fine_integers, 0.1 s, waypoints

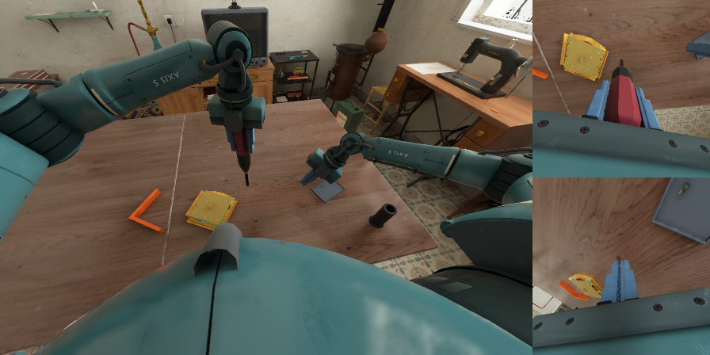R 464 -227 76, 12 51 -85, -59 -65 -47, 2. L 456 -24 280, 0 0 -100, -34 -94 0, 33. Base. Camera 105 -15 579, 62 -12 -77, -20 -98 0
46362,-22741,7609,-24457,8574,804,184,45602,-2353,28012,-30909,5366,-4,3344,0,0,0

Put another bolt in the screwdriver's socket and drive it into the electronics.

46138,-19406,7871,-24179,2997,-830,9,45585,-2348,28165,-30912,5350,-87,0,-4,41,-1
